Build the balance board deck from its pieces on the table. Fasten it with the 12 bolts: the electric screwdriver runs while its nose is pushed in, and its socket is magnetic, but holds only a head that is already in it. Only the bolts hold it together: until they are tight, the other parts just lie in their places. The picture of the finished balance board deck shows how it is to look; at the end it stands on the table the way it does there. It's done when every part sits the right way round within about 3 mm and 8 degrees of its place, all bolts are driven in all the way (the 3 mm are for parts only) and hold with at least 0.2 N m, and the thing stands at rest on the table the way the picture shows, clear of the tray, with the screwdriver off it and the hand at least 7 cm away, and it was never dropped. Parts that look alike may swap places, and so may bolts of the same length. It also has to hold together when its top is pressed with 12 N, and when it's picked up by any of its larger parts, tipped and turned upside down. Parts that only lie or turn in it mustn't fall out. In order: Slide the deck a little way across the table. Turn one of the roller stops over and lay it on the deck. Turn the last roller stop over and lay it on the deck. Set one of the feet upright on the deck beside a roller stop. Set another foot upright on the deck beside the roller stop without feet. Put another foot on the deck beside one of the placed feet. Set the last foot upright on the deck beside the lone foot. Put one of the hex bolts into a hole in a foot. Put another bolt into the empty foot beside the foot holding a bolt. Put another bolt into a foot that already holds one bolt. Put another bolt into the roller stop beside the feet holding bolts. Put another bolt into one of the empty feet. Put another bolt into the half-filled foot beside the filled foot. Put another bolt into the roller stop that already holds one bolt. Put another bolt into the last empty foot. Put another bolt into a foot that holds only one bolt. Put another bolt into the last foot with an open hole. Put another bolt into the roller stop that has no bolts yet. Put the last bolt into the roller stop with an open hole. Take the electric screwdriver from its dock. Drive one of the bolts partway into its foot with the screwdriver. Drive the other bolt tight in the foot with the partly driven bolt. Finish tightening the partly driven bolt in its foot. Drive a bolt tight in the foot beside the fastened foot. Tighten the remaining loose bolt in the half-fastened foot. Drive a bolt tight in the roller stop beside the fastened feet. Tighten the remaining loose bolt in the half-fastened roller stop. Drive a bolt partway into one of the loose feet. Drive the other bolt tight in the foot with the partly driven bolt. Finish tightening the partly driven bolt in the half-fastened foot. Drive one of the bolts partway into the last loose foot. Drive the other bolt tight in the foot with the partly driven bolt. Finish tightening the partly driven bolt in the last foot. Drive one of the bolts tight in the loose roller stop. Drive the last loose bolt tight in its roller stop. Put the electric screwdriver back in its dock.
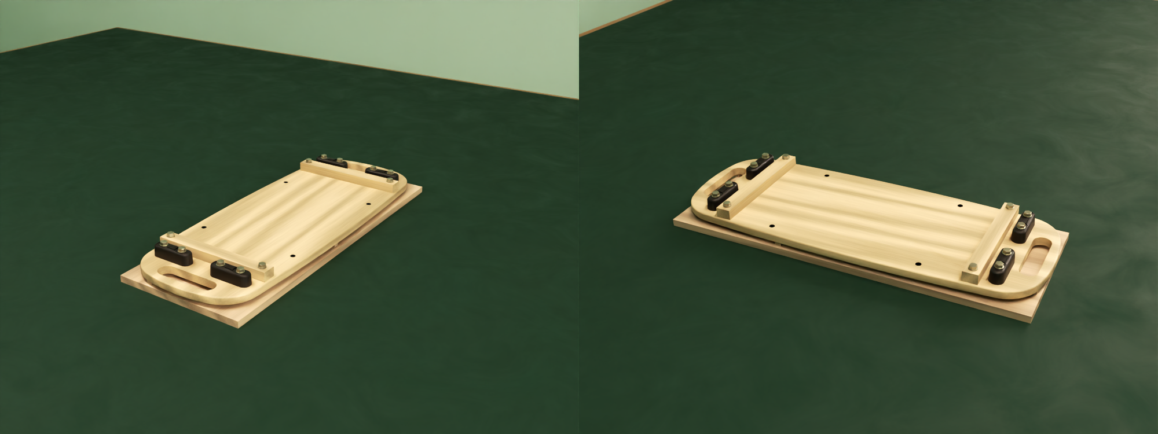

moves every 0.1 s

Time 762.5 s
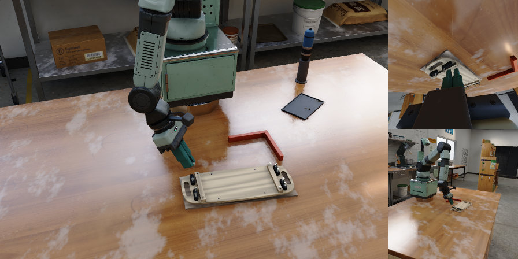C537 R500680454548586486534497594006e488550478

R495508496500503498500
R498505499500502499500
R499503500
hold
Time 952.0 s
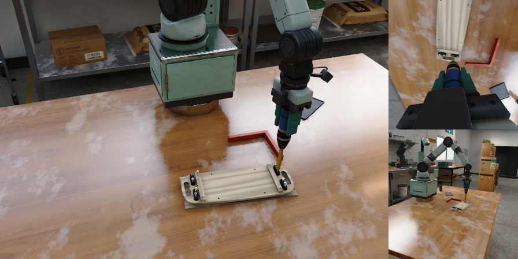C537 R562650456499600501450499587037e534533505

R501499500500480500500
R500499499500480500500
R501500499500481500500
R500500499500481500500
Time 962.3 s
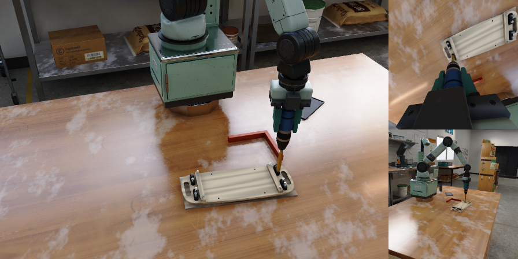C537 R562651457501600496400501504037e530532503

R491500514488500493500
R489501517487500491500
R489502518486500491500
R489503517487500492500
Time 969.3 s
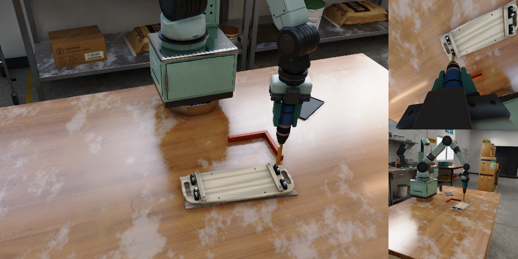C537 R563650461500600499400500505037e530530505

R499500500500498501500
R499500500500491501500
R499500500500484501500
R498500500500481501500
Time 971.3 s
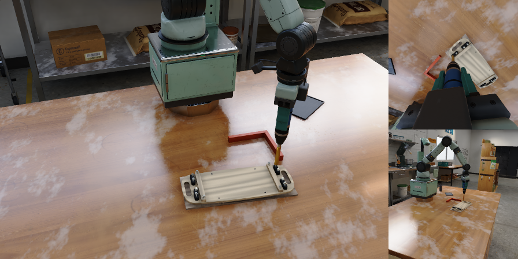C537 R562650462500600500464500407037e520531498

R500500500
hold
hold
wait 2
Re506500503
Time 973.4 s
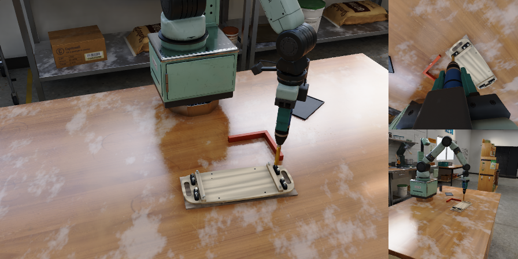C537 R562651462500600500465500406037e521531498

R500503500
hold
hold
hold
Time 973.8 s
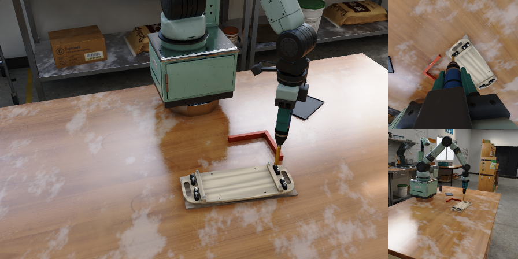C537 R562651462500600500465500406037e521531498

hold
R500503500
hold
hold
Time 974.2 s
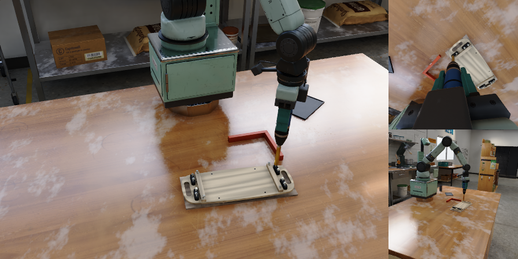C537 R562651462500600500465500406037e522532498

hold
hold
hold
hold
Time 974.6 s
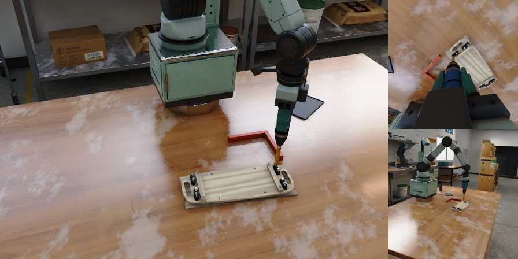C537 R562651462500600500465500406037e522532498

hold
R500503500
hold
R500504500
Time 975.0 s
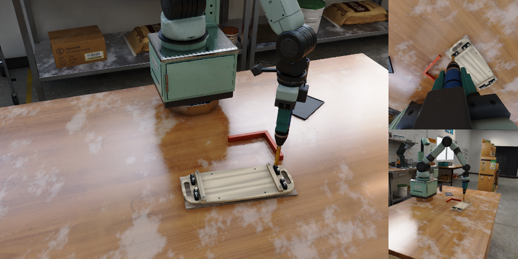C537 R562652462500600500465500406037e522532498

hold
hold
R500503500
R500504500
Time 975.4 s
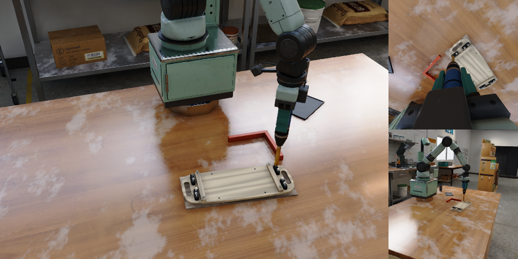C537 R562652462500600500465500406037e522532498

hold
hold
hold
R499504500
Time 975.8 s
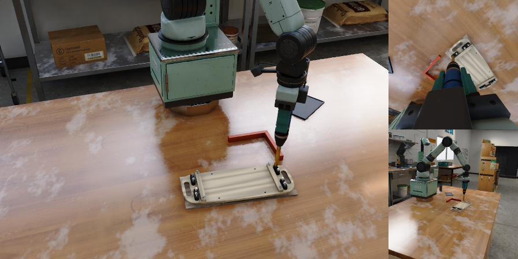C537 R562652462500600500465500406037e522532498

hold
hold
R500504500
hold
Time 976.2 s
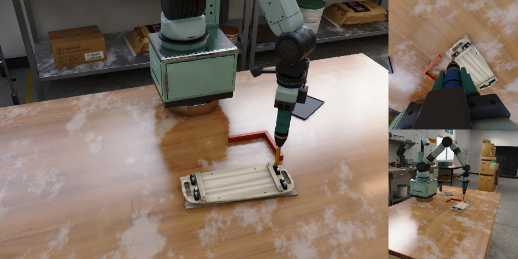C537 R562652462500600500465500406037e522532498

hold
hold
R500504500
hold
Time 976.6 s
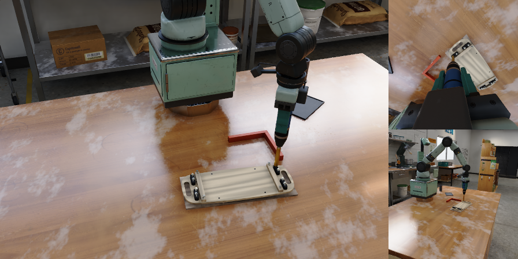C537 R562653462500600500465500406037e522532498

hold
hold
R500504500
hold
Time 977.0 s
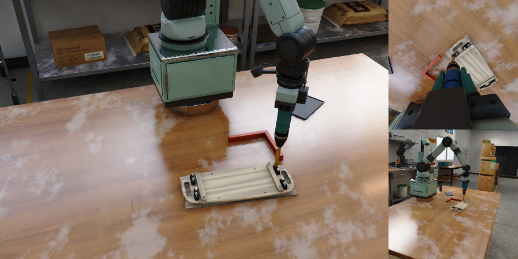C537 R562653462500600500465500406037e522532498

R500504500
hold
R499504500
hold
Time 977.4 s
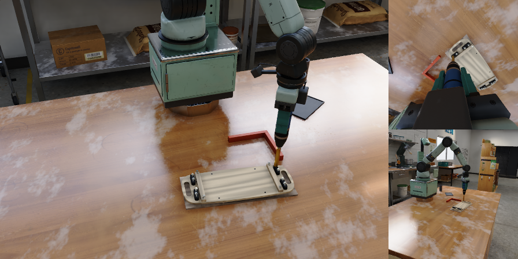C537 R562653462500600500465500406037e522532498

R500504500
R500504500
hold
hold
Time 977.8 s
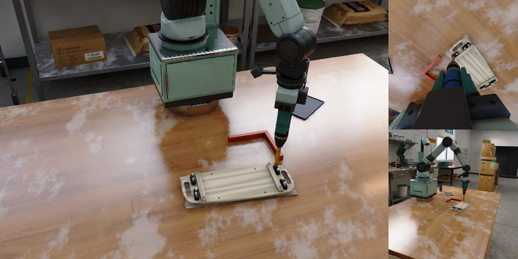C537 R562653462500600500465500406037e522533497

R500504500
R500505500
R500504500
hold
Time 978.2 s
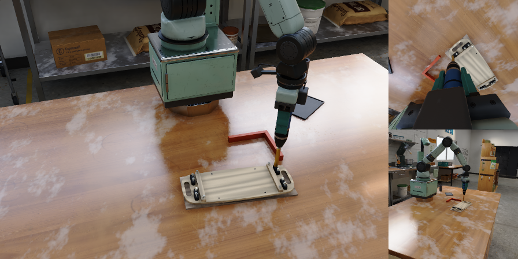C537 R562653462500600500465500406037e522533497

hold
hold
hold
hold
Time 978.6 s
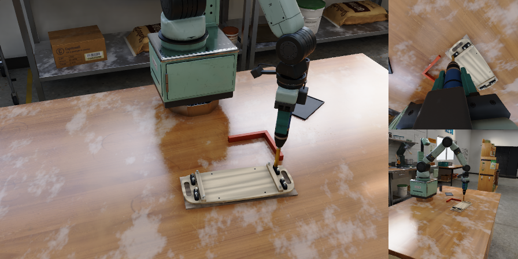C537 R562653462500600500465500406037e522533497

Re507501502
hold
R500501500
R500499499501500500500
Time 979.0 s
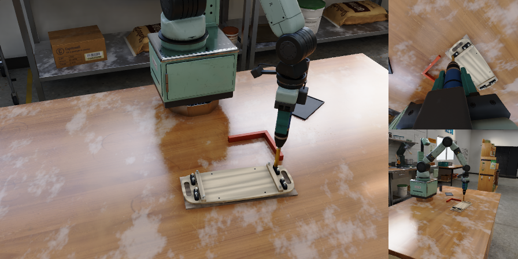C537 R562653462500600500465500406037e524532499

R503499494505500502500
R507501490508500505500
R510503486511500507500
R511504484513500508500
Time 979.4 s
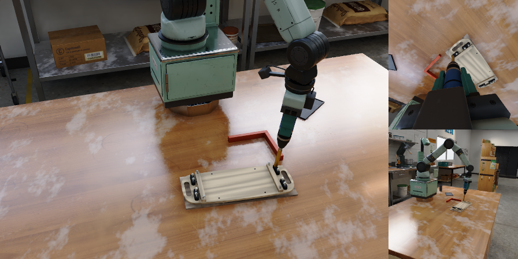C537 R565652458493599511465508407037e526538493

R511505482514500508500
R510506482513500507500
R509506483513500507500
R508505485510500506500
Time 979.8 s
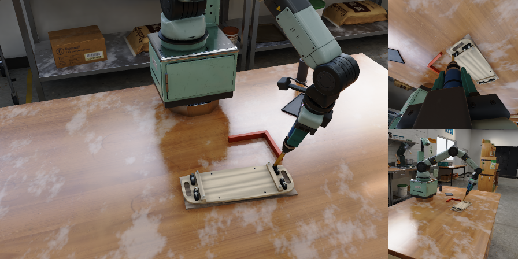C537 R568654452483594529463522410037e532556483

R506501490506500504500
R502496496501500501500
R498490502496500498500
R496486505493500496500
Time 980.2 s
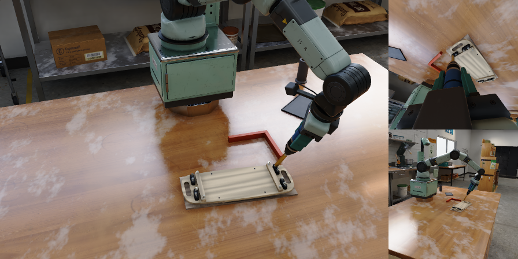C537 R570654449479591536462526411037e534560482

R497488506493500496500
R498493505495500496500
R498495505493501496500
R497494506490501494500
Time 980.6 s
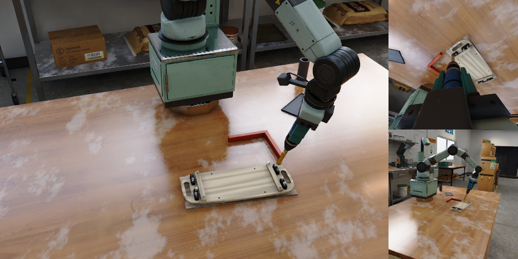C537 R568651451485596526463519409037e530549486

R496493507487500493500
R495494507487500492500
R495495508488500492500
R496496507490500493500
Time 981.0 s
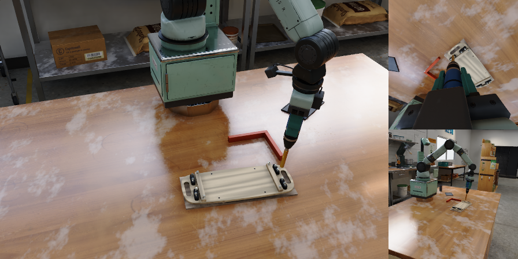C537 R567649454496600507465506407037e525537494

R497497505493499496500
R498498503496499498500
R499499501498500499500
hold
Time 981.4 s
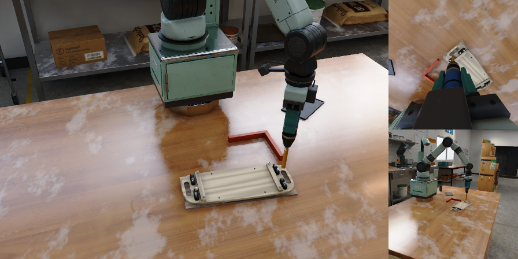C537 R566648456501600500465500406037e523533497

hold
hold
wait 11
R498499502
R495501503
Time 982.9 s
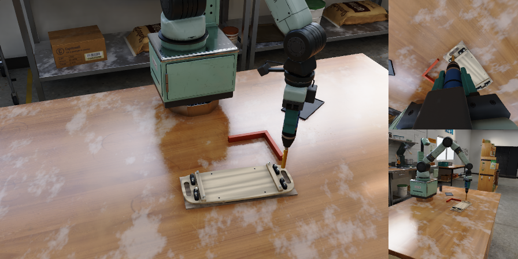C537 R565648456501600500465500406037e523533498

R493502503
R493503503
R495502503
hold
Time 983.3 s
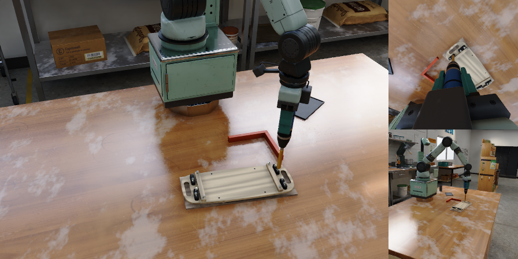C537 R563650457501600500465500406037e522532498

hold
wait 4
R500500500
hold
R500500500
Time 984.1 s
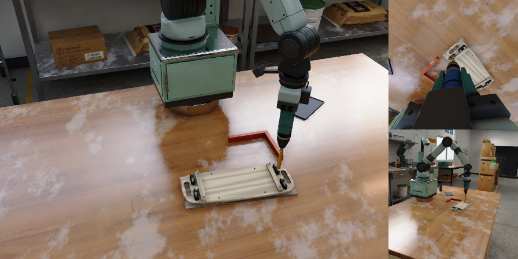C537 R563650457501600500465500406037e522532498

R500500500
R500501500
hold
R500500500
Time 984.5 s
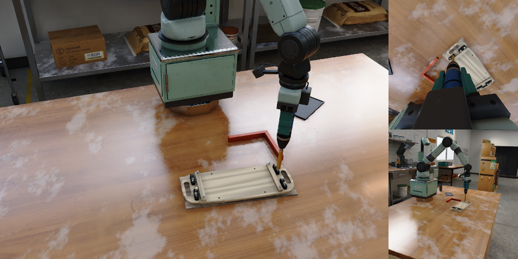C537 R563651457501600500465500406037e522533497

R500500500
R500501500
hold
R500500500
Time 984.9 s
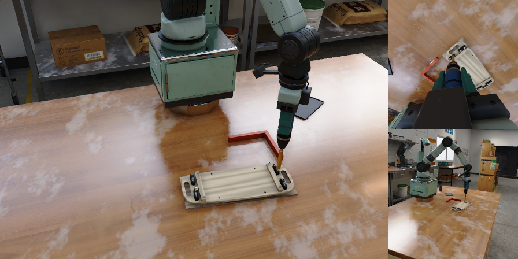C537 R563651457500600500465500406037e522533497

hold
hold
hold
hold
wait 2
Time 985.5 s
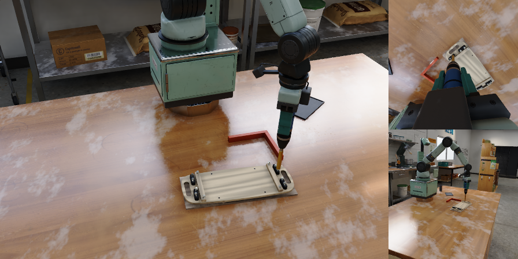C537 R563651457500600500465500406037e522533497

R500500500500505500500
R500500500500512500500
R500500500500518500500
R500500500500519500500
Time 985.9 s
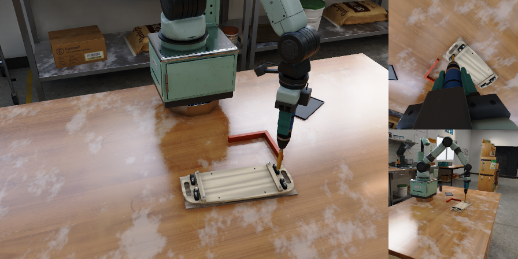C537 R563651457501600500455500411037e524532498

R500500500500519500500
R500500500500520500500
R500500500500520500500
R500500500500519500500
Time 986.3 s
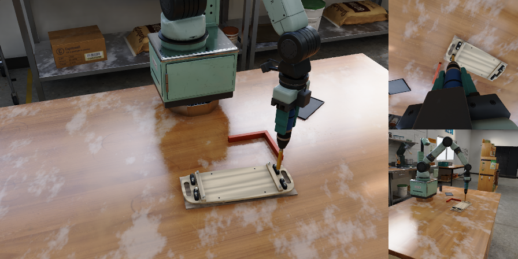C537 R563651457500600500429500429037e526532500

R500499500500519500500
R500500500500520500500
R500500500500520500500
R500499500500520500500
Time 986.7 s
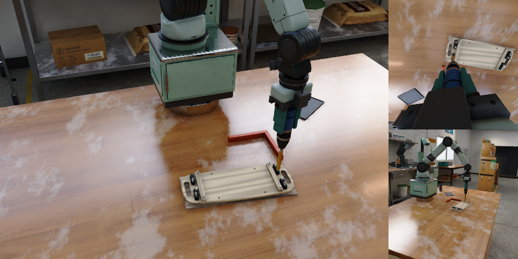C537 R563651457500600500414500448037e529532502

R500499500500519500500
R500499500500519500500
R501500500500519500500
R501500500500519500500
